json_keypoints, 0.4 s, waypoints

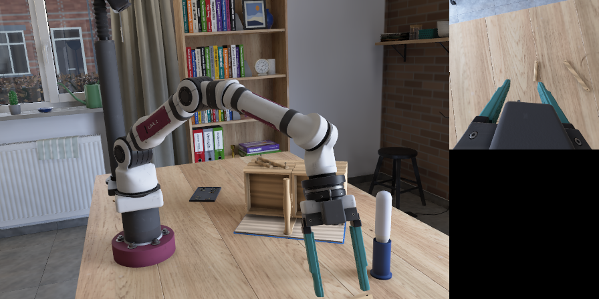R 284 -541 158, -1 -37 -93, -97 25 -9, 60. Camera -18 -1036 523, 24 94 -23, 96 -26 -6
{"arm": {"points": [285.3, -496.8, 269.2, 322.5, -550.6, 161.0, 245.6, -531.0, 154.1]}}

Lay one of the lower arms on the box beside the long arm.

{"arm": {"points": [249.6, -535.7, 201.4, 279.6, -590.0, 91.3, 202.3, -570.9, 89.6]}}
